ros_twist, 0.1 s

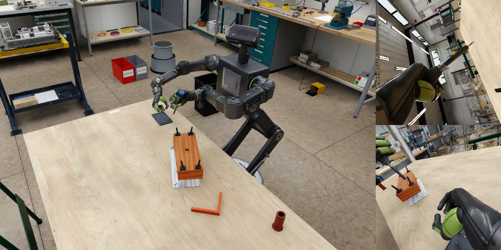R 430 -215 123, -31 78 -55, 94 34 -4, 2, tips 18 35 107, 18 59 108, 6 44 74, -10 40 66, -22 40 58. L 509 9 289, 89 40 -21, -44 87 -21, 0, tips 15 -43 124, 17 -53 123, 6 -42 80, -10 -38 77, -22 -37 74. Base. Camera 1193 1204 1103, -45 -69 -56, -84 54 2

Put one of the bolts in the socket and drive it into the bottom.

right_twist: {linear: {x: -0.012, y: -0.080, z: -0.029}, angular: {x: -0.55, y: -0.27, z: 0.48}}
right_gripper: {position: 0.001}
right_thumb: {thumb_x: 0.000, thumb_y: 0.000, thumb_z: 0.000}
right_index: {index_x: 0.000, index_y: 0.000, index_z: 0.000}
right_middle: {middle_x: 0.000, middle_y: 0.000, middle_z: 0.000}
right_ring: {ring_x: 0.000, ring_y: 0.000, ring_z: 0.000}
right_little: {little_x: 0.000, little_y: 0.000, little_z: 0.000}
left_twist: {linear: {x: 0.091, y: 0.200, z: 0.054}, angular: {x: 0.27, y: 0.07, z: 0.19}}
left_gripper: {position: 0.000}
left_thumb: {thumb_x: 0.000, thumb_y: 0.000, thumb_z: 0.000}
left_index: {index_x: 0.000, index_y: 0.000, index_z: 0.000}
left_middle: {middle_x: 0.000, middle_y: 0.000, middle_z: 0.000}
left_ring: {ring_x: 0.000, ring_y: 0.000, ring_z: 0.000}
left_little: {little_x: 0.000, little_y: 0.000, little_z: 0.000}
cmd_vel: {linear: {x: 0.000, y: 0.000}, angular: {z: 0.00}}
